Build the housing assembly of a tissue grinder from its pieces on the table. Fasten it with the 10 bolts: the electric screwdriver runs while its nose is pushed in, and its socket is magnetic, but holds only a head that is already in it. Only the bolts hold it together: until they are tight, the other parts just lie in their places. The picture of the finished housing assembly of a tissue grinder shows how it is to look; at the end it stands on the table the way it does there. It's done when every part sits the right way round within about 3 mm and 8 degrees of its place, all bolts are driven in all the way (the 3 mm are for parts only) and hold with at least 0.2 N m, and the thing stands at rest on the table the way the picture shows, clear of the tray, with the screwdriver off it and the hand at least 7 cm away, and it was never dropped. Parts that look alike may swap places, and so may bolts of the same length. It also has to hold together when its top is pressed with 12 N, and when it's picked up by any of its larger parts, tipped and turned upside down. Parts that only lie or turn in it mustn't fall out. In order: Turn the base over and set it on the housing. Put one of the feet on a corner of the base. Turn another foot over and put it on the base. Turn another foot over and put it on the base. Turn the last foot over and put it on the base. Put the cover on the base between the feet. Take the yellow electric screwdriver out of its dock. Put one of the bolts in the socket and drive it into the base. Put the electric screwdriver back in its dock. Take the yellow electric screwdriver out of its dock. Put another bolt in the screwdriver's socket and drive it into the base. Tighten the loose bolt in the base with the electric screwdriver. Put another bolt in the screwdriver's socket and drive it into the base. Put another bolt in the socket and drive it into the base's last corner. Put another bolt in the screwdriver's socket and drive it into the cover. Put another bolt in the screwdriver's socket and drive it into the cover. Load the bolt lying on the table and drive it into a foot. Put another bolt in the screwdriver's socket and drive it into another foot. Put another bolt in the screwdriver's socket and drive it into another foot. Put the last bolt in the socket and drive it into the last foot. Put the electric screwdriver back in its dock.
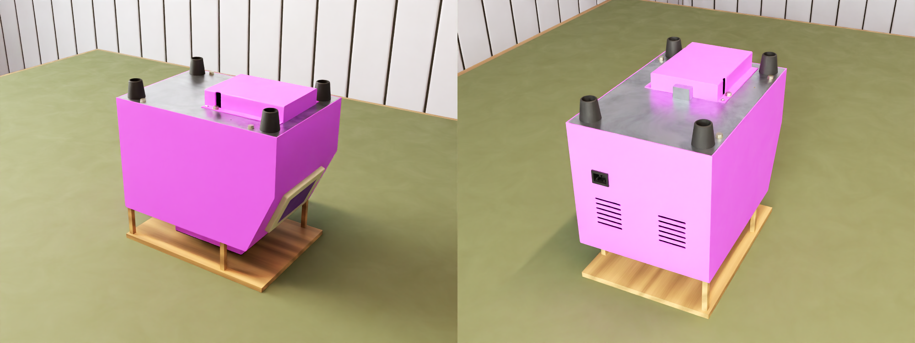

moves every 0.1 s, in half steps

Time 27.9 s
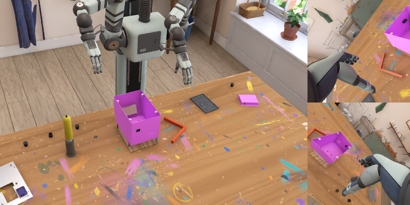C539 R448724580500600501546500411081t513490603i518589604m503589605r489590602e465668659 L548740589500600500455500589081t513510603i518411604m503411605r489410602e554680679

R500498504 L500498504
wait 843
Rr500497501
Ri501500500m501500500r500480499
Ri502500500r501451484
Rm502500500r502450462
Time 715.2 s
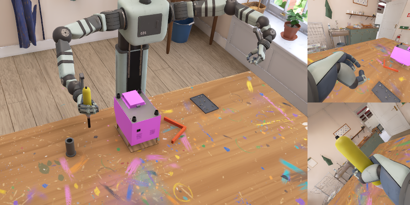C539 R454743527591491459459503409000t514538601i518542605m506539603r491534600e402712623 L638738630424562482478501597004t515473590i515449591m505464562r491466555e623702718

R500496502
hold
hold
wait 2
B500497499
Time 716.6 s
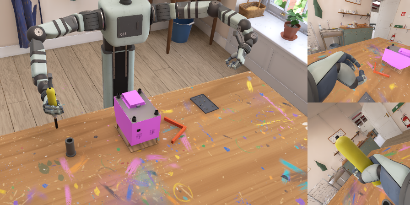C539 R418743524588491453453504412000t514538601i518542605m506539603r491534600e374712624 L608737616423563487483500599004t515473590i515449591m505464562r491466555e600702705

hold
hold
hold
hold
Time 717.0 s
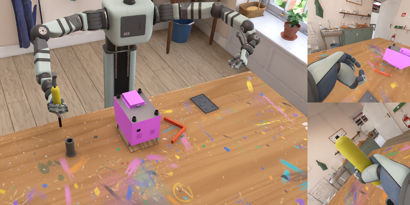C539 R422742525588492453453503412000t514538601i518542605m506539603r491534600e375712624 L611738617423562486483500599004t515473590i515449591m505464562r491466555e601702705

hold
hold
hold
hold
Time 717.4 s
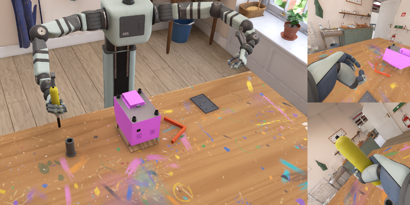C539 R421743525588491453453503412000t514538601i518542605m506539603r491534600e374712624 L610738616423562487483500599004t515473590i515449591m505464562r491466555e601702705

hold
hold
hold
hold
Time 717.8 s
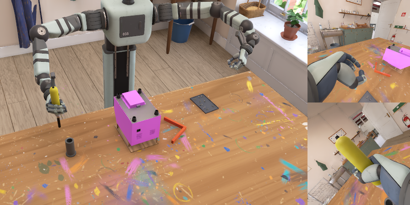C539 R421743525588491453453503412000t514538601i518542605m506539603r491534600e374712624 L610738617423562487483500599004t515473590i515449591m505464562r491466555e601702705

R500500504
R500508504
R498518504
R498526504
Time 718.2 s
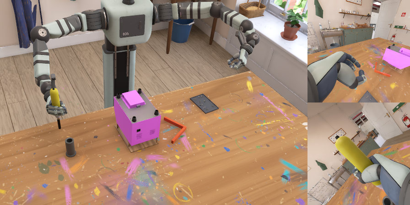C539 R421746525588492453453503412000t514538601i518542605m506539603r491534600e375713623 L610738617423562486483500599004t515473590i515449591m505464562r491466555e601702705

R498524504
R498518502r500500499
R498510502
hold
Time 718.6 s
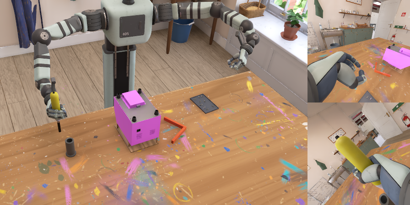C539 R420750525588492453453503412000t514538601i518542605m506539603r491534599e377715621 L610738616423562487483500599004t515473590i515449591m505464562r491466555e601702705

Rr500501500
hold
hold
hold
hold
hold
hold
Rr500501500
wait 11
Rr500501500
hold
Rt507524486
hold
hold
hold
hold
Ri497475485
hold
hold
hold
hold
hold
hold
hold
hold
R502498502
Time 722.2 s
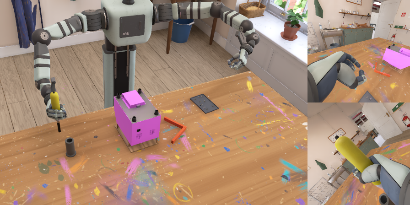C539 R420750525588492453453503412000t514538601i518542605m506539603r491537599e377715621 L610738617423562487483500599004t515473590i515449591m505464562r491466555e601702705

R506498497
R513496493
R523498485t506523487
R532500480
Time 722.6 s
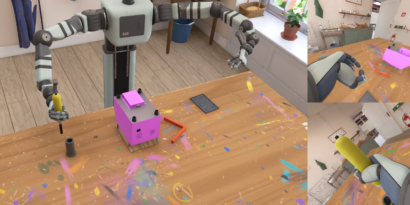C539 R424750522588492453453503412000t514538601i518542605m506539603r491537599e380715619 L610738617423562486483500599004t515473590i515449591m505464562r491466555e601702705

R536500476
R536498476500502500500
R532506480
R525516485
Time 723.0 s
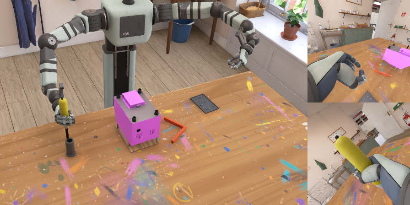C539 R431751517588491453453504412000t514538601i518542605m506539603r491537599e386717613 L610738616423562487483500599004t515473590i515449591m505464562r491466555e601702705

R513534493
R506550497
R502558502
R500558504
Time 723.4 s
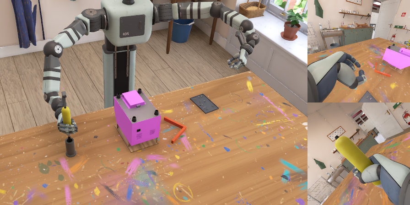C539 R433763516588491453453504412000t514538601i518542605m506539603r491537599e393725610 L610738617423562487483500599004t515473590i515449591m505464562r491466555e601702705

R498548502
R500536502
R500522504
R498514504
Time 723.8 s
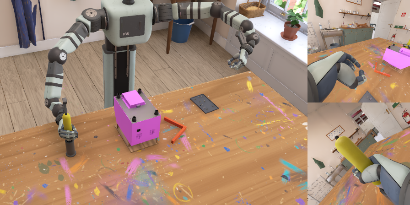C539 R433771516588491453453504412000t514538601i518542605m506539603r491537599e397733610 L610738617423562487483500599004t515473590i515449591m505464562r491466555e601702705

R498506502
R500502502
R500498502
hold
hold
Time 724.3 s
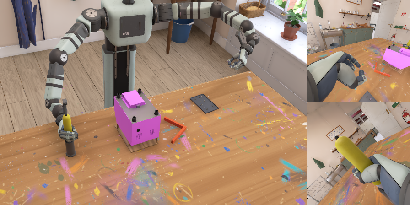C539 R433772516588491453453504412000t514538601i518542605m506539603r491537599e398735610 L610738617423562486483500599004t515473590i515449591m505464562r491466555e601702705

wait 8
R500498502
R500500502
R500502502
R500504502
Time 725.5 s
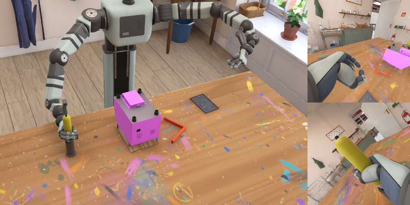C539 R433773516588491453453504412000t514538601i518542605m506539603r491537599e398736610 L610738617423562487483500599004t515473590i515449591m505464562r491466555e601702705

R500504504
R500504504500500500500t505521489i497478488
Rt502510496i499489495m499497498
Rt500499500i500499500m500501500
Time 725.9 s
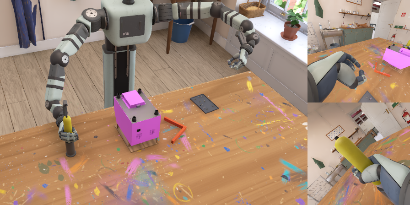C539 R433774516588491453453504412000t514538601i521542605m506539603r491537599e399737610 L610738617423562486483500599004t515473590i515449591m505464562r491466555e601702705

Ri499501500r500501500
hold
Rt499500500i499499499m501502500r500502500
Rt499497501i499501499m501505501r500505501
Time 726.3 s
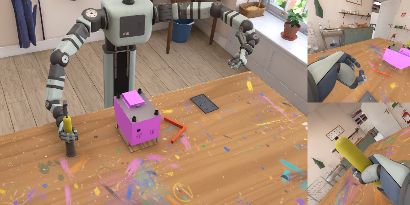C539 R433774516588491453453504412000t515537601i519545606m506540603r491538599e399737610 L610738617423562486483500599004t515473590i515449591m505464562r491466555e601702705

Rt498491502i499508499m501509501r500510502
Rt498483503i498514499m500514502r499514502
Rt498478503i499516499m500513502r499515501
Ri499512500m498513501r499515501
